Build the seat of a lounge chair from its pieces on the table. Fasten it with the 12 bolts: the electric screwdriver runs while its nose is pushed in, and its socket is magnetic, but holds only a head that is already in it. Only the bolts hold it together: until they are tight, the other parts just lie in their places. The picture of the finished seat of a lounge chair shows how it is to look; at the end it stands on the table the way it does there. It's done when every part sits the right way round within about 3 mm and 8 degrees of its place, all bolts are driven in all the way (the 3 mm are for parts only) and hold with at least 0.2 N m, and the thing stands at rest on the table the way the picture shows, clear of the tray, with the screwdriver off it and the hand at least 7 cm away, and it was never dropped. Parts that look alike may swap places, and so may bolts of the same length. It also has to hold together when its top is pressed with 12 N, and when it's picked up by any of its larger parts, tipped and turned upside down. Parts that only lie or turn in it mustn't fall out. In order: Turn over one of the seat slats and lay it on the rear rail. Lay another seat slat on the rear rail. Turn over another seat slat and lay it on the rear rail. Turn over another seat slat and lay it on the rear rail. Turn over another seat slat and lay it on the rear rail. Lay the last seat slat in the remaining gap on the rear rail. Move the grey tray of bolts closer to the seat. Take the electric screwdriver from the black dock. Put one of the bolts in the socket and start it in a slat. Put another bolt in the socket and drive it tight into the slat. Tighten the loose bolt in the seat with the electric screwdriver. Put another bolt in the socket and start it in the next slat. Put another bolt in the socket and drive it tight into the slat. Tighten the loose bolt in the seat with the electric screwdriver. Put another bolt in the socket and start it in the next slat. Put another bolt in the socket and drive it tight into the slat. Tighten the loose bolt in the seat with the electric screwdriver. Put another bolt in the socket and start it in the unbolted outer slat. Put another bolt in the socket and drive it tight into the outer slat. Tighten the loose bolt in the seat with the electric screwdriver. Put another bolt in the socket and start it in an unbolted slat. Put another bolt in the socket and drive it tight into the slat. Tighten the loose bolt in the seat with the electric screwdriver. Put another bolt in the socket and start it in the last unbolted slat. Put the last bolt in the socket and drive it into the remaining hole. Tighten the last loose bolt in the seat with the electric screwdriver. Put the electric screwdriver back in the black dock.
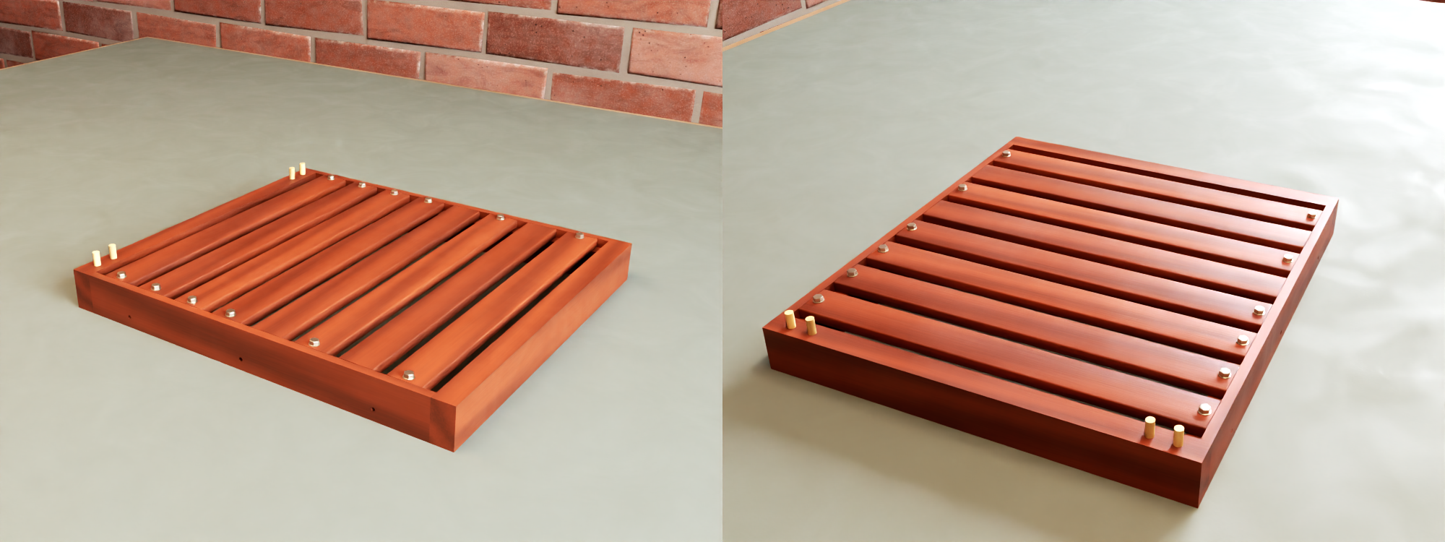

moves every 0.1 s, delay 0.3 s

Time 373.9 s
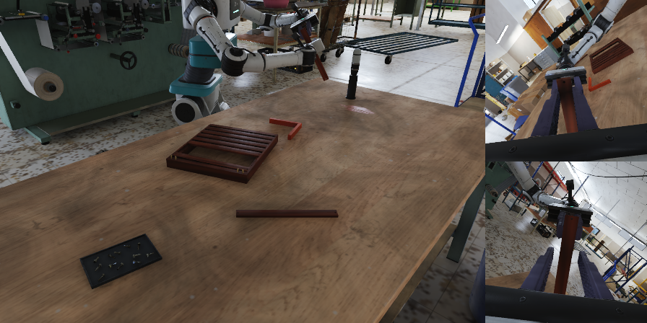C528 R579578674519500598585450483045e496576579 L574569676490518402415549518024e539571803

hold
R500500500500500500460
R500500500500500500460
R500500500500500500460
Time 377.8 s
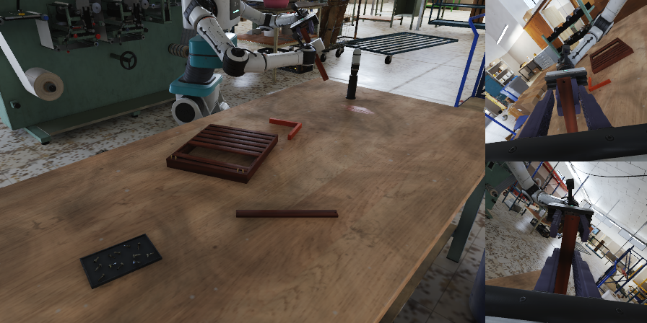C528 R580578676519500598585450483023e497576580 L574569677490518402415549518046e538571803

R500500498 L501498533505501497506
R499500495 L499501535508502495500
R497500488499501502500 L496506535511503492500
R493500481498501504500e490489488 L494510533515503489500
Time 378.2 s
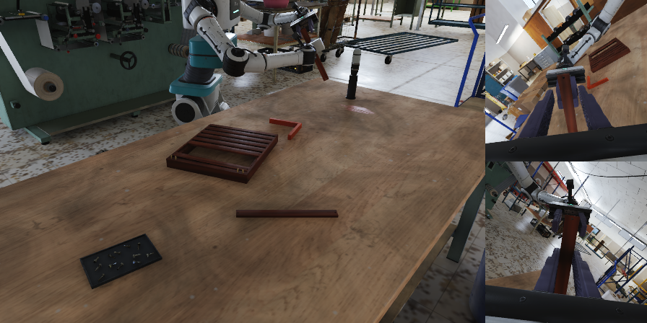C528 R580578676519500598585450483023e497576580 L575568684490519402415549518046e535569808

R489501472497500507500 L492512531519505487500
R485503464496500511500 L491513530520506487500
R482504460494501515500 L491514530521507488500
R480503458493502517500 L491515530521508488500
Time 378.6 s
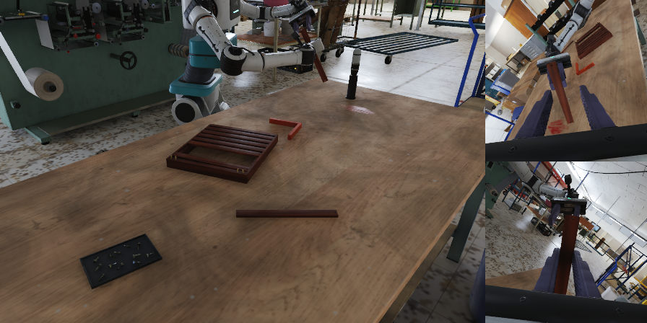C528 R578578671520502598586452483023e494574577 L573570700490536407422555530052e529561816

R479503457492503519500 L491514530521508488500
R479503457491504520500 L492513531521509489500
R479503457491504520500e476473488 L492513532521510490500e503488499
R479504456492505519500 L492513532521510491500
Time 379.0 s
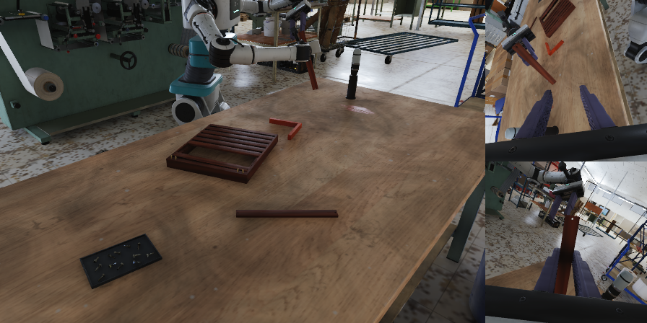C528 R572579656521512597593467484023e484565568 L570575712491561422435556551052e528553819

R478505456492506519500 L492512533522511492500
R478507456491507519500 L491512533522512493500
R478508455491508518500 L491511532521512493500
R478510456491508518500 L491510531521512494500
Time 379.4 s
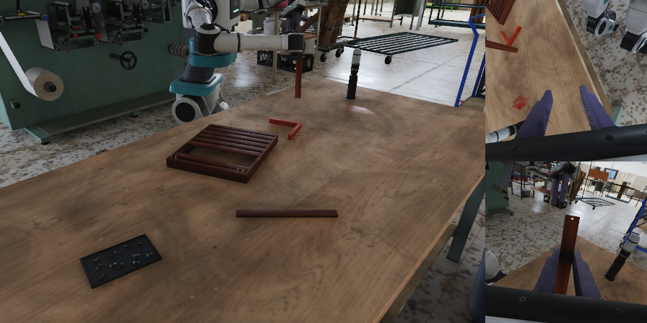C528 R561580635521533592598496479023e473553563 L566581728494586449455543578052e528549820

R478512456491509518500 L492509528520511496500
R478514456491510518500 L495507523516509497500
R478513456491511517500 L496505517512506498500
R478512455491511516500 L496503511508504499500
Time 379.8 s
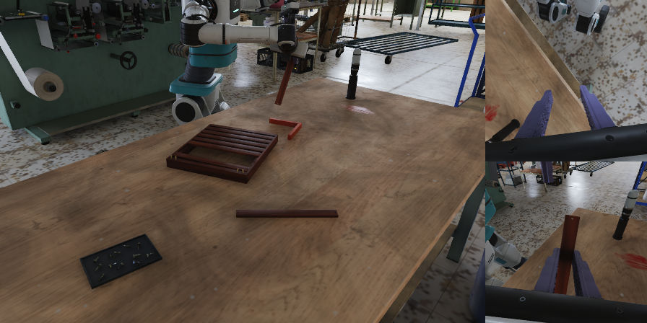C528 R552584615520550584592520466023e463547561 L562586742498598480474519595052e531547818

R478512454491512515500 L498502506505503500500
R479512454490513515500
R479513455490513515500
R478513455490514514500
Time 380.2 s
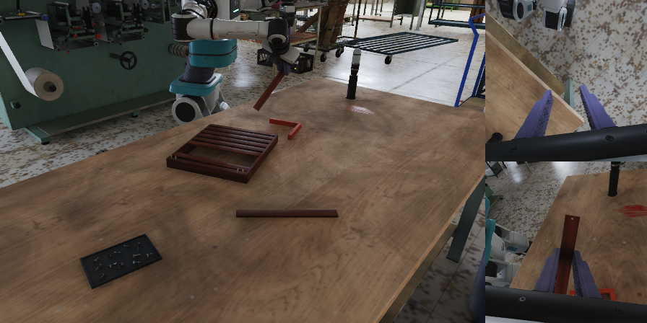C528 R542590595518566573578536448023e456544561 L560589750500600499484501599052e533547816

R477513454490515513500 L500500500
R478513454490515512500
R479513456490515512500
R479514457490515511500
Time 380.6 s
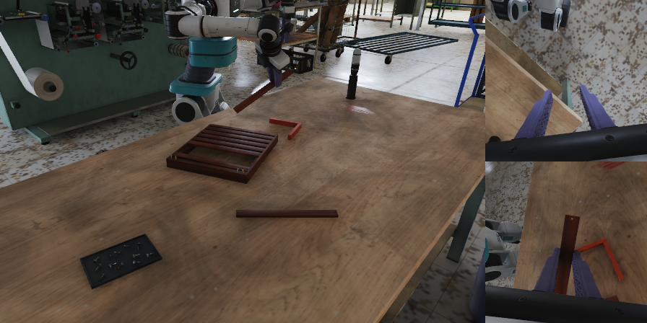C528 R532595575516579559556542429023e451541561 L559589751500600501485499599052e533547816

R479515457490515510500
R479516458490515509500
R479517458490516508500
R480519458490516507500
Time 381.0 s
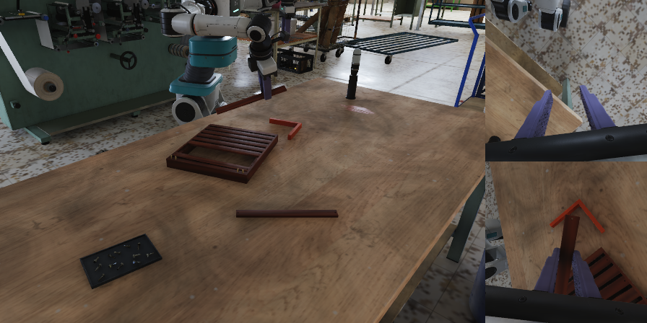C528 R523601555513589543530538413023e448540561 L559589751500600501485499599052e533547816

R480519458490516507500
R480519458489516506500
R480519458489516505500
R479518458489516505500
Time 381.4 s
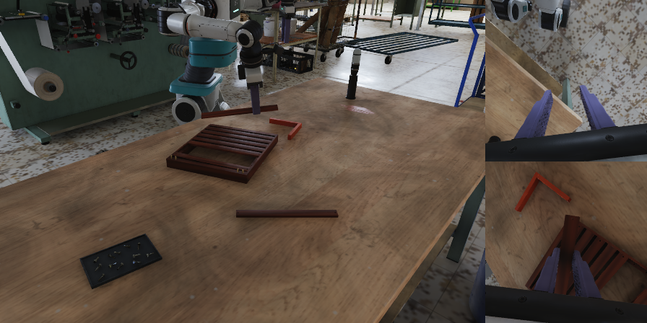C528 R514608537510596527504527404023e446539562 L559589751500600501485499599052e533547816

R481518462490515504500
R485519468492513503500
R489518476493509502500
R493516483495506501500
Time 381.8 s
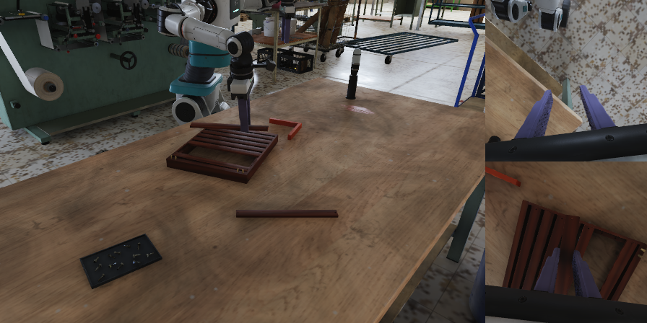C528 R506615521507599512481514403023e446540562 L559589751500600501485499599052e533547816

R496512490497504500500
R498509496
R499505500
hold
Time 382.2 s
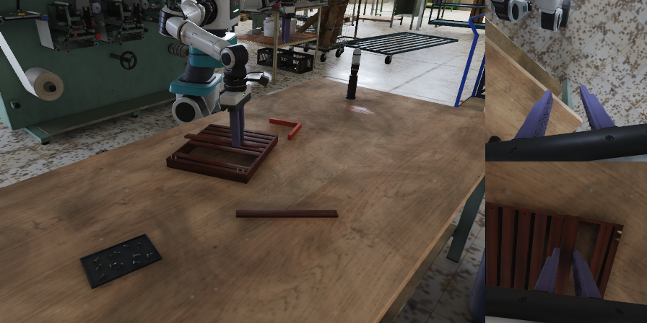C528 R499624507504600500464501407023e448541561 L559589751500600501485499599052e533547816

hold
hold
hold
hold
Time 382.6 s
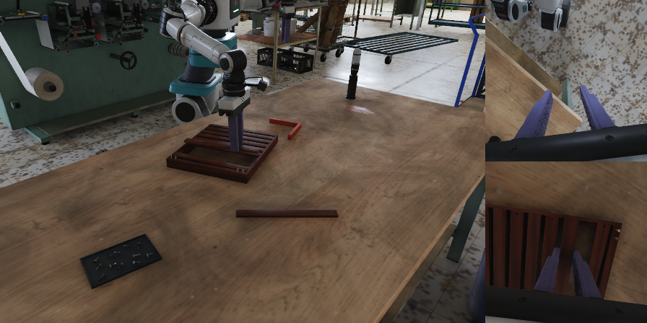C528 R499627506504600499462500407023e448541561 L559589751500600501485499599052e533547816

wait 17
R500502500
R500505501
R499508502
R498509503500499500500
R499509502
R499508501
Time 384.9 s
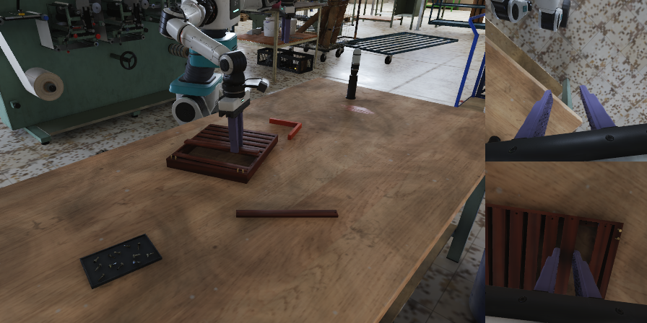C528 R499628507504600499462500407023e448542561 L559589751500600501485499599052e533547816

R499506500
R499503501
R498501501
R498500501
